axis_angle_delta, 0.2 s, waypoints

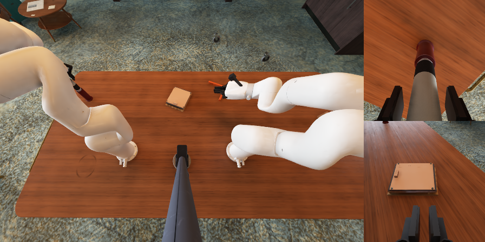R 377 -210 182, 36 84 -41, 92 -39 0, 10. L 438 674 207, 0 -2 -100, -54 84 -1, 48. Camera -100 0 786, 42 0 -91, 0 -100 0

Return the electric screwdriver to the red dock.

right position: 0.0 0.0 0.0; rotation: -0.98 0.22 0.04 0.3
left position: 0.0 0.0 6.5; rotation: 0.69 -0.70 -0.18 0.3
